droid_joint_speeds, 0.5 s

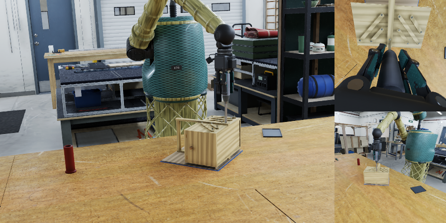R joints 133 -17 25 74 -8 -57 -10, 806 179 316, 0 0 -100, -69 72 0, 33. Torso joints 673. Base. Camera 2517 -99 626, -97 1 -22, 3 100 -5

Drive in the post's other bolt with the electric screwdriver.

[0.01, 0.06, 0.09, 0.01, -0.11, -0.04, 0.07, 0.80, 0.000, 0.000, 0.000, 0.000]
